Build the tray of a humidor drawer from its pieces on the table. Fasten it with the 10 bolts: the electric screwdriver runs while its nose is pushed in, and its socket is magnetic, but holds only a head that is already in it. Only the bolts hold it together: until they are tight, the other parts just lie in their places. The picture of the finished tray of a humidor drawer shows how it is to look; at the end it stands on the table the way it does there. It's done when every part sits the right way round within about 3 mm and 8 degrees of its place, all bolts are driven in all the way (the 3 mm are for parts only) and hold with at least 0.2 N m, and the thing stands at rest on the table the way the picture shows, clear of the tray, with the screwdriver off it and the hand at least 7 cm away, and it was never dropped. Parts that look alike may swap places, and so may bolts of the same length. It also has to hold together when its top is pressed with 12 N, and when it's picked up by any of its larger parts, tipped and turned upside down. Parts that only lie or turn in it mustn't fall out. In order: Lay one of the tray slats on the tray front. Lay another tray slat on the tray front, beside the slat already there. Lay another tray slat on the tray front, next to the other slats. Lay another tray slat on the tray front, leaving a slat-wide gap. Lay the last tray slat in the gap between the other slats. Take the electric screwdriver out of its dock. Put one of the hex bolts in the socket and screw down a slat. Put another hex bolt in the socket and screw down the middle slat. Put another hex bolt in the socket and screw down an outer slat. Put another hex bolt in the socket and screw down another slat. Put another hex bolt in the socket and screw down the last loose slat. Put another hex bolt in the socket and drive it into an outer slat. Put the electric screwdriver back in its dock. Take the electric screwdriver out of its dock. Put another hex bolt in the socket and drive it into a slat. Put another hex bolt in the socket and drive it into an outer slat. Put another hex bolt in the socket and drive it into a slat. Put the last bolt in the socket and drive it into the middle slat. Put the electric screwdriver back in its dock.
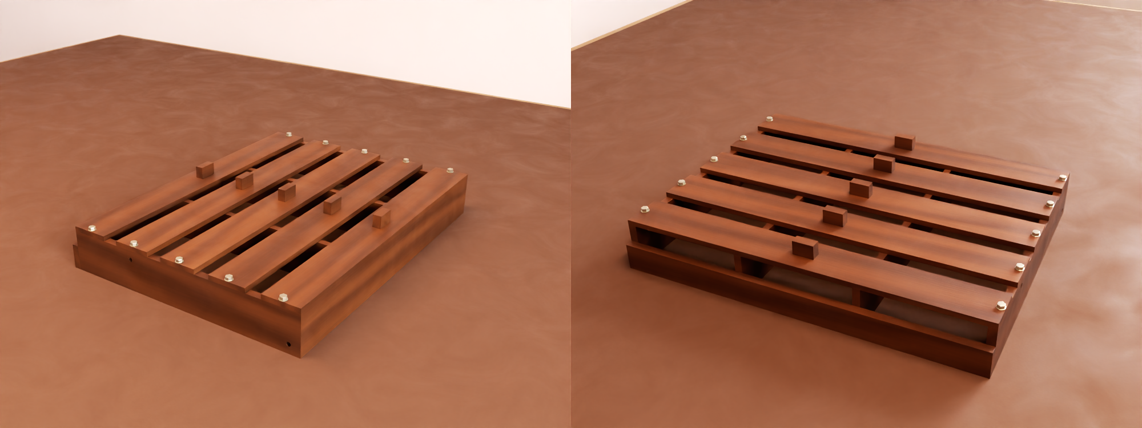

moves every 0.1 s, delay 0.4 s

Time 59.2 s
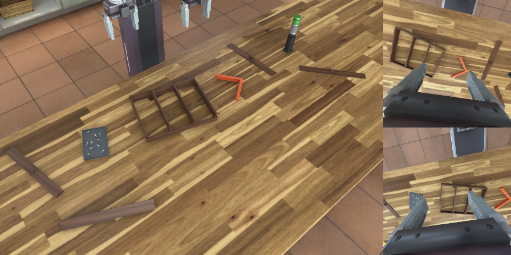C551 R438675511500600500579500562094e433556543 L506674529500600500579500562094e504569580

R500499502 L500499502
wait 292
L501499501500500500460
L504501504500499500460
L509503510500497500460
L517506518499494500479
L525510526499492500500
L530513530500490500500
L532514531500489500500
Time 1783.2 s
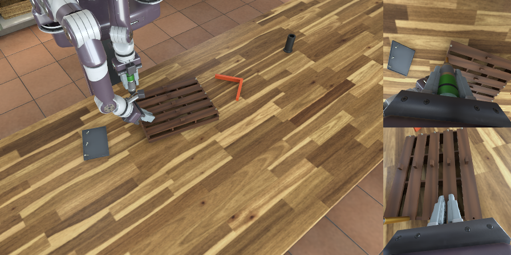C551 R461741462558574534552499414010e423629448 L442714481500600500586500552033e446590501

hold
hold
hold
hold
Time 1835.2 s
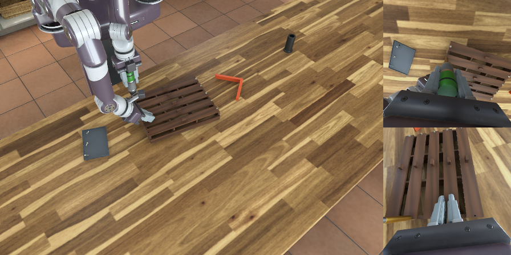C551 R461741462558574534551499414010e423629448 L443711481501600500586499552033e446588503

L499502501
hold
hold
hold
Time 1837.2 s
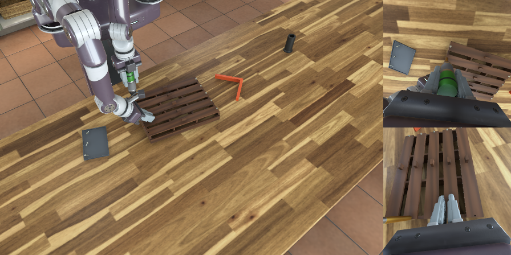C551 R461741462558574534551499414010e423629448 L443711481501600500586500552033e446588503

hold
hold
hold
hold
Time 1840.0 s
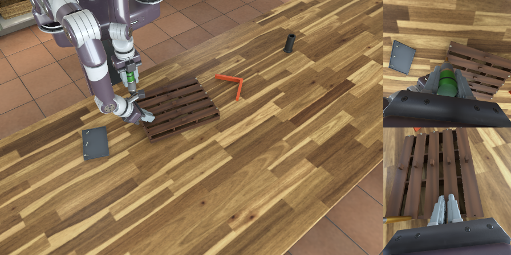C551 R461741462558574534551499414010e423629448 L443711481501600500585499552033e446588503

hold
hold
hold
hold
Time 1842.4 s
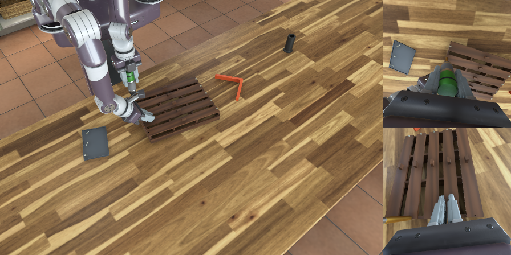C551 R461741462558574534551499414010e423629448 L443711481501600500586500552034e447587503

hold
hold
hold
hold
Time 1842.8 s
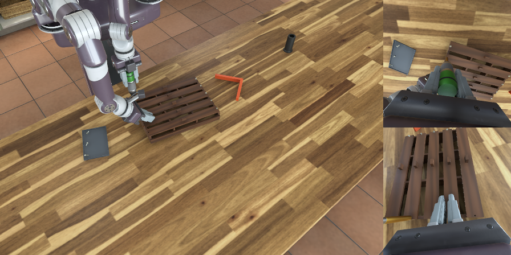C551 R461741462558574534551499414010e423629448 L443711481501600500586500552034e447587503

hold
hold
hold
hold
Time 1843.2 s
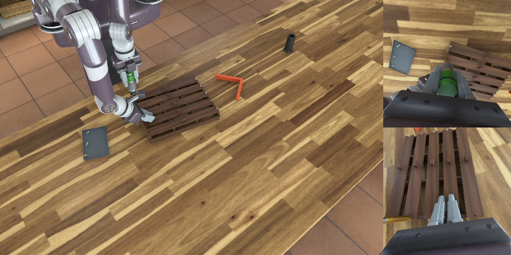C551 R461741462558574534551499414010e423629448 L443711481501600500585500552034e447588503

hold
hold
hold
hold
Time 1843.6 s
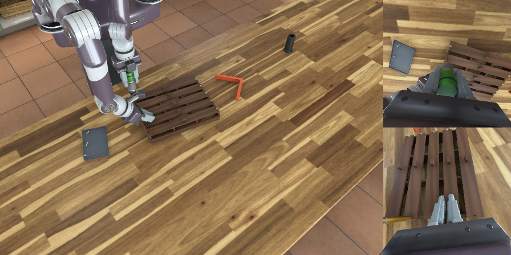C551 R461741462558574534551499414010e423629448 L443711481501600499586500552033e446588503

hold
hold
hold
hold
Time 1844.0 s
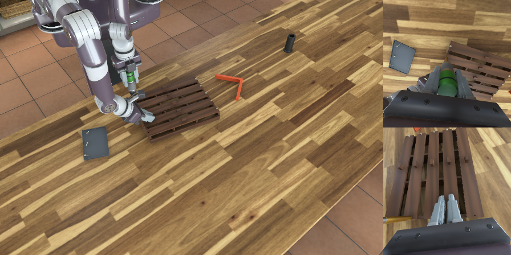C551 R461741462558574534551499414010e423629448 L443711481501600499586500552033e446588503

hold
hold
hold
hold
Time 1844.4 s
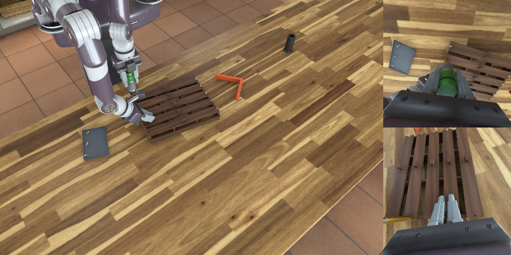C551 R461741462558574534551499414010e423629448 L443711481501600500586500552034e446588503

hold
R500503502 L500503500501500501500
L502503497502500503500
R500504502 L503504497502500503500
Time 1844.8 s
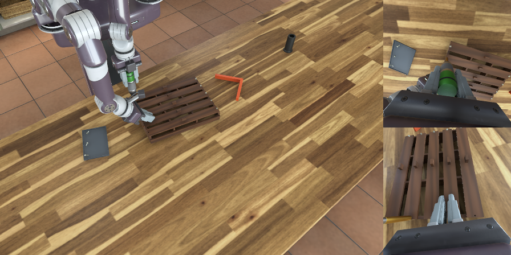C551 R461741462558574534551499414010e423629448 L443711481501600500586500552034e447588503

L501503499501500502500
L500504500
L499505500
L500507500
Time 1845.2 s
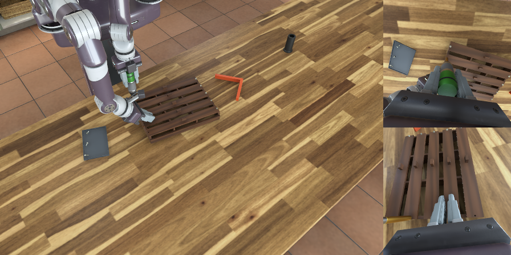C551 R461741462558574534551499414010e423629448 L443711480499600502586500552034e448588502

L500508500
L500509500
hold
hold
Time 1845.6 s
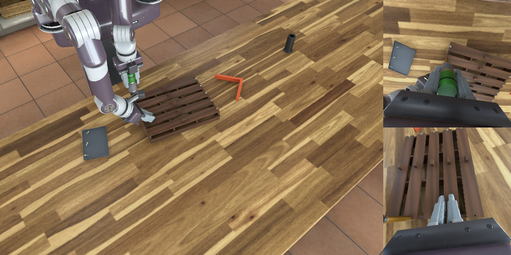C551 R461741462558574534551499414010e423629448 L443711480498600504586500552034e449588501

hold
hold
hold
hold
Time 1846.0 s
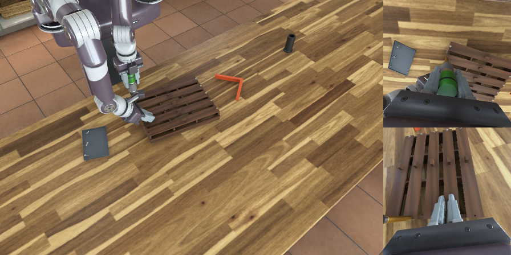C551 R461741462558574534551499414010e423629448 L444711479498600504586500552034e449589501

L499509502
hold
hold
L499508501
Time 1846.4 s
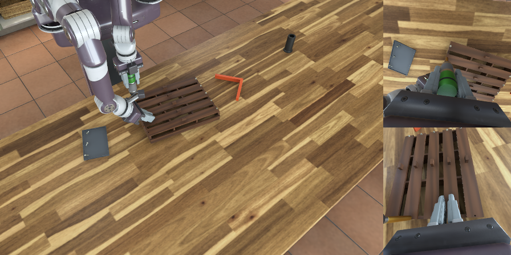C551 R461741462558574534551499414010e423629448 L444711479498600503586500552034e449589501

hold
L499507501
L499504501
L499501501
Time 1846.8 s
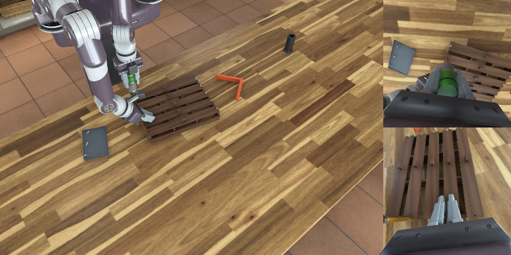C551 R461741462558574534551499414010e423629448 L444711479498600503586500552033e448589501

L499500501
L499500501
hold
hold
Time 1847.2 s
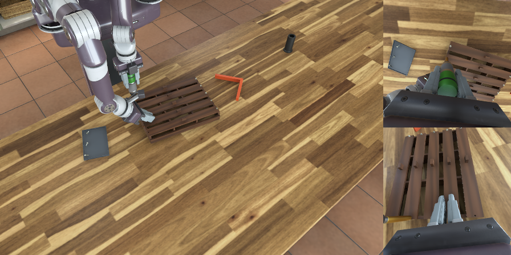C551 R461741462558574534551499414010e423629448 L443711479498600503586500552034e448589501

hold
hold
hold
hold
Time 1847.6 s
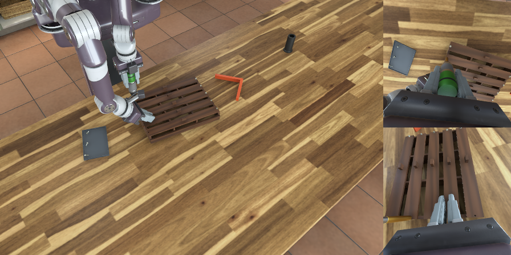C551 R461741462558574534551499414010e423629448 L443711480498600503585500552034e448588502

hold
hold
hold
hold
hold
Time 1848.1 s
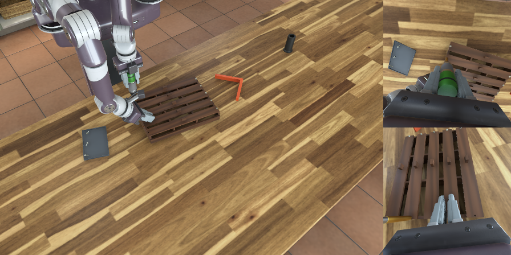C551 R461741462558574534551499414010e423629448 L443711480498600503586500552034e449588502

hold
hold
hold
hold
hold
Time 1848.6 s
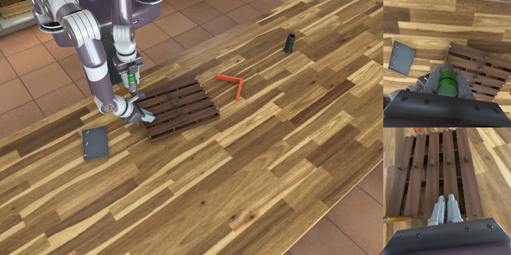C551 R461741462558574534551499414010e423629448 L443711480498600503586500552034e449588502

hold
hold
hold
hold
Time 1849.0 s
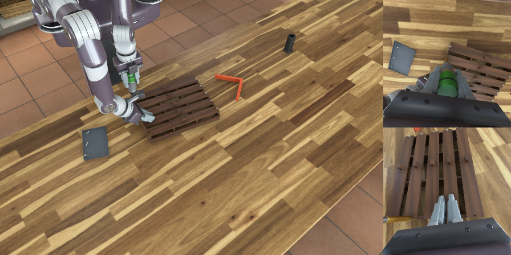C551 R461741462558574534551499414010e423629448 L443711480498600504586500552034e449588502

hold
hold
hold
hold
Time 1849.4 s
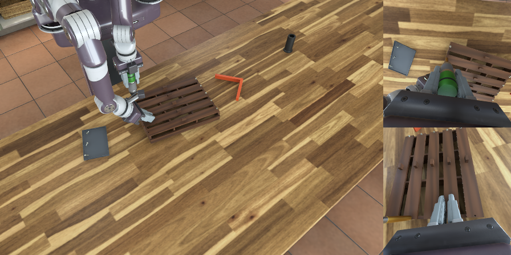C551 R461741462558574534551499414010e423629448 L443711480498600503586500552034e449588502

hold
hold
hold
hold
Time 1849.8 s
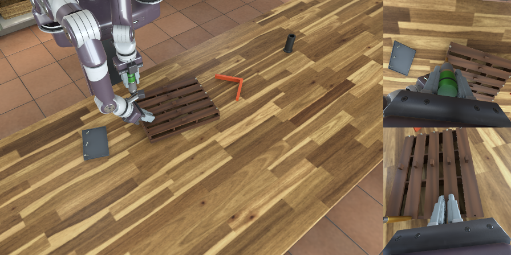C551 R461741462558574534551499414010e423629448 L443711480498600503586500552034e449588502

hold
hold
hold
hold
hold
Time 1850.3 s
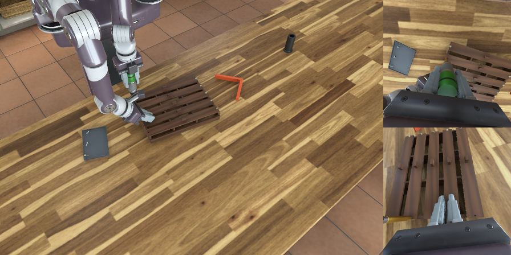C551 R461741462558574534551499414010e423629448 L443711480498600503586500552034e448588502

hold
hold
hold
hold
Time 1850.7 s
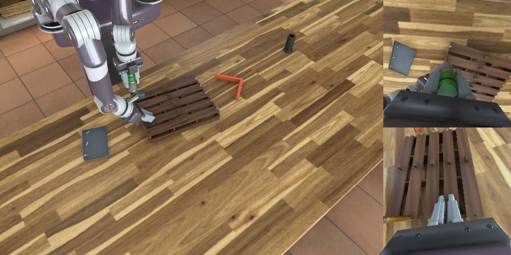C551 R461741462558574534551499414010e423629448 L443711480498600503586500552034e449588502

hold
hold
hold
hold
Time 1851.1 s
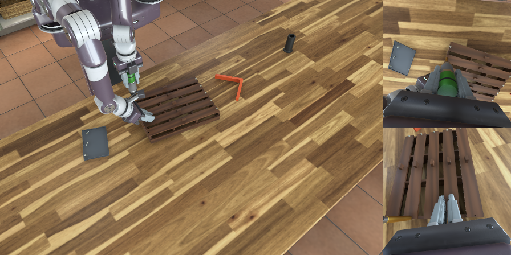C551 R461741462558574534551499414010e423629448 L443711480498600503586500552034e449588502

hold
hold
hold
hold
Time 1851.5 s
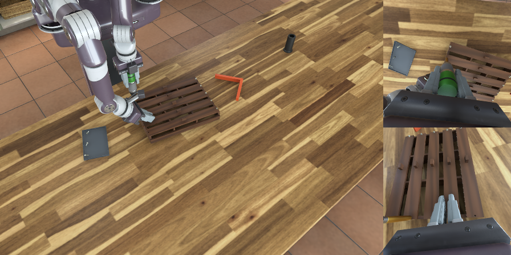C551 R461741462558574534551499414010e423629448 L443711480498600504586500552033e449588502

hold
hold
hold
hold
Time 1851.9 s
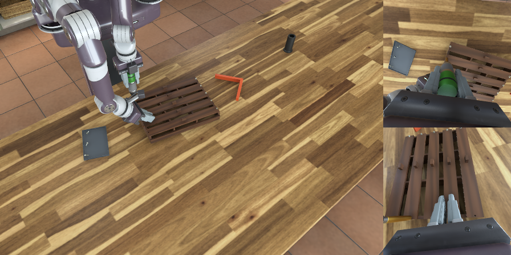C551 R461741462558574534551499414010e423629448 L443711480498600503586500552033e449588502

hold
hold
hold
hold
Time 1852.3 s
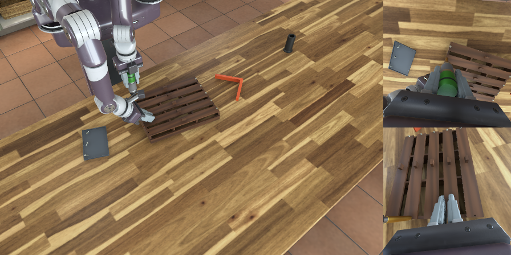C551 R461741462558574534551499414010e423629448 L443711480498600503586500552033e449588502

hold
hold
hold
hold
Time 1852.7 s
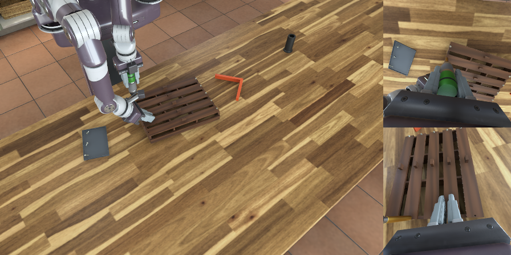C551 R461741462558574534551499414010e423629448 L443711480498600503585500552033e449588502

hold
hold
hold
hold
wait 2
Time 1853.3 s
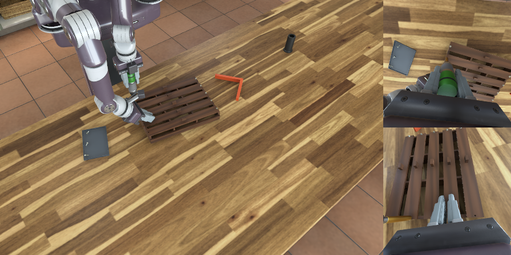C551 R461741462558574534551499414010e423629448 L443711480498600503585500552033e449588502

hold
hold
hold
hold
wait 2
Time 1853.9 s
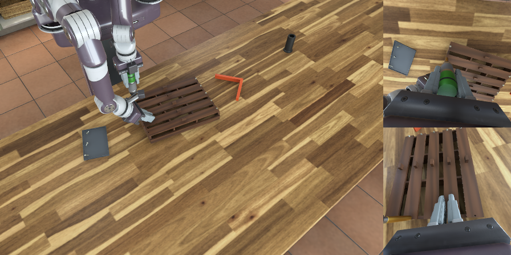C551 R461741462558574534551499414010e423629448 L443711479498600503586500552033e449588502

hold
hold
hold
hold
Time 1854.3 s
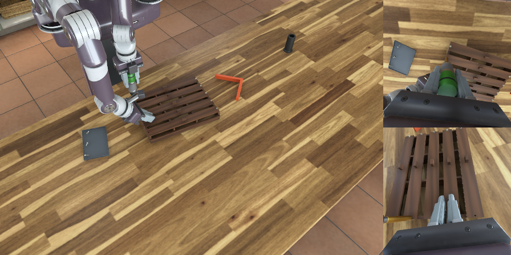C551 R461741462558574534551499414010e423629448 L443711480498600503585500552033e449588502

hold
hold
hold
hold
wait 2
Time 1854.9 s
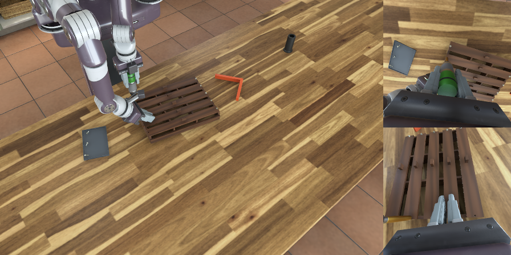C551 R461741462558574534551499414010e423629448 L443711479498600503585500552033e448588502

hold
hold
hold
hold
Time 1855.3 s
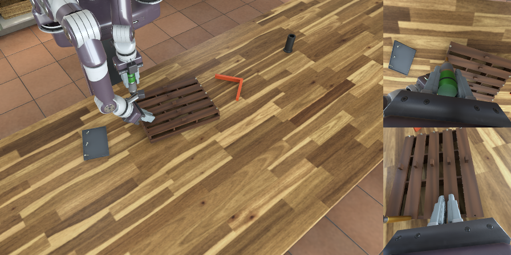C551 R461741462558574534551499414010e423629448 L443711479498600503586500552033e448588502

hold
hold
hold
hold
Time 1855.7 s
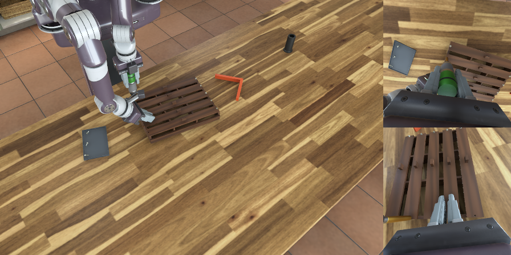C551 R461741462558574534551499414010e423629448 L443711479498600503585500552033e448588502

hold
hold
hold
hold
